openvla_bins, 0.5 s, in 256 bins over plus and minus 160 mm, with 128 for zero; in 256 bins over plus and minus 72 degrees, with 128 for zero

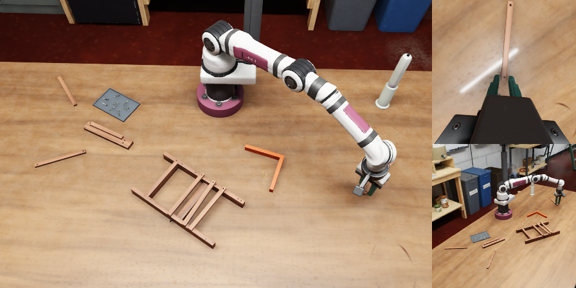R 457 137 1160, 20 47 86, 69 55 -46, 20. Camera 1084, -3 -55 -84

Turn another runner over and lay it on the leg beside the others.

129 132 136 128 128 128 65
